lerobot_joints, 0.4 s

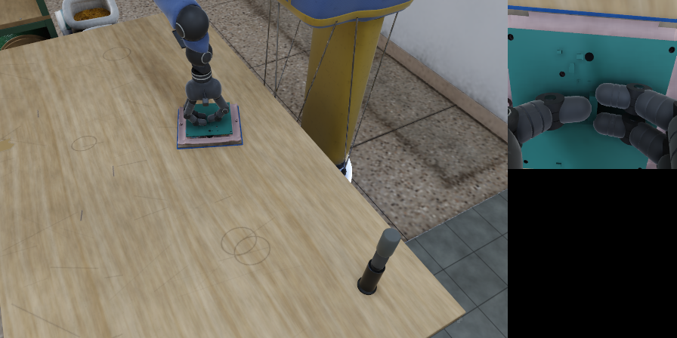R joints 89 1 -114 106 -67 -7 -145, 546 166 799, -1 -1 -100, 93 -37 -1, 2, tips 0 -13 158, 15 12 160, -15 12 159. Torso joints 751. Base. Camera 896 1121 1696, -32 -58 -75, -88 48 1
{"j1.pos": 88.8, "j2.pos": 1.3, "j3.pos": -114.2, "j4.pos": 105.9, "j5.pos": -67.2, "j6.pos": -7.1, "j7.pos": -144.8, "grip.pos": 1, "thumb_x.pos": 0.0, "thumb_y.pos": -12.6, "thumb_z.pos": 158.1, "index_x.pos": 15.2, "index_y.pos": 12.1, "index_z.pos": 159.5, "middle_x.pos": -15.2, "middle_y.pos": 12.1, "middle_z.pos": 159.3, "t1.pos": 750.9, "forward.pos": 0.0, "left.pos": 0.0, "turn_left.pos": 0.0}

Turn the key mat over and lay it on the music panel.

{"j1.pos": 88.7, "j2.pos": 1.3, "j3.pos": -114.2, "j4.pos": 105.9, "j5.pos": -67.2, "j6.pos": -7.2, "j7.pos": -144.8, "grip.pos": 7, "thumb_x.pos": 0.0, "thumb_y.pos": -17.0, "thumb_z.pos": 158.3, "index_x.pos": 15.2, "index_y.pos": 16.1, "index_z.pos": 159.6, "middle_x.pos": -15.2, "middle_y.pos": 16.1, "middle_z.pos": 159.5, "t1.pos": 750.9, "forward.pos": 0.0, "left.pos": 0.0, "turn_left.pos": 0.0}
